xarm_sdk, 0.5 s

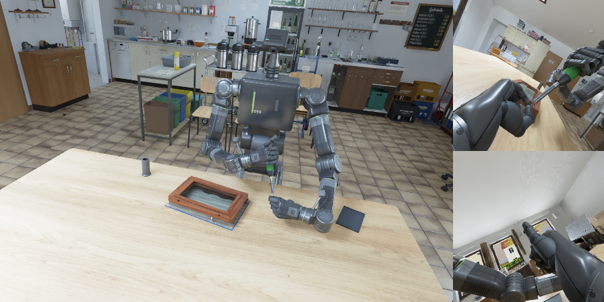R 312 106 271, -50 86 9, 71 36 60, 0, tips 66 95 79, 23 37 65, 5 32 60, -11 30 59, -28 35 68. L 420 100 93, -72 -65 -22, -58 75 -30, 0, tips 18 -41 106, 19 -53 107, 7 -45 63, -10 -43 56, -22 -42 51. Base. Camera 1392 79 779, -87 -17 -45, -23 97 7
right.set_servo_cartesian([311.6, 105.8, 270.7, 81.8, -52.6, -143.1])
right.set_gripper_position(0)
right.move_thumb(65.5, 95.1, 79.5)
right.move_index(22.6, 36.5, 64.6)
right.move_middle(5.5, 32.3, 60.1)
right.move_ring(-11.1, 29.9, 59.3)
right.move_little(-27.5, 34.7, 68.0)
left.set_servo_cartesian([419.6, 100.2, 93.0, -126.5, -67.8, 166.5])
left.set_gripper_position(0)
left.move_thumb(18.3, -40.9, 105.6)
left.move_index(19.4, -53.4, 107.4)
left.move_middle(6.7, -45.2, 62.6)
left.move_ring(-10.3, -42.6, 56.1)
left.move_little(-22.0, -41.7, 51.1)
base.move(0.0, 0.0, 0.0)

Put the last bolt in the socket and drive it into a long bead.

right.set_servo_cartesian([311.6, 105.7, 271.2, 82.4, -52.4, -143.6])
right.move_thumb(64.1, 96.0, 79.6)
right.move_index(22.7, 37.9, 61.7)
right.move_middle(5.2, 37.2, 55.8)
right.move_ring(-12.1, 33.3, 55.1)
right.move_little(-26.9, 35.5, 64.5)
left.set_servo_cartesian([419.3, 98.5, 94.9, -122.1, -66.3, 166.8])
left.move_thumb(18.4, -45.9, 102.7)
left.move_index(20.9, -47.4, 102.6)
left.move_ring(-10.6, -42.9, 56.5)
left.move_little(-21.2, -41.3, 51.6)
base.move(0.0, -0.1, 0.0)
